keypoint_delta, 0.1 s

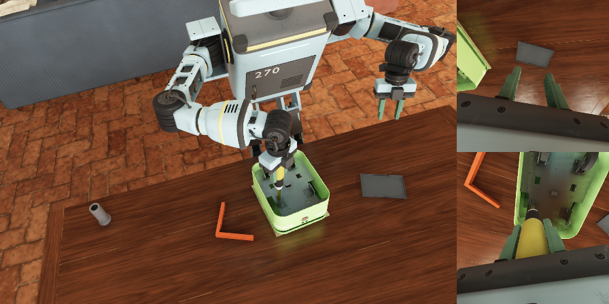R 41 854 604, 0 100 1, 73 0 68, 36. L 418 850 803, -4 97 -26, 99 1 -12, 40. Base. Camera 1862, -10 77 63, 99 13 0

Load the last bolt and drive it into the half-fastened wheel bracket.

R501505500506500505492500491 L500500499 B500500500
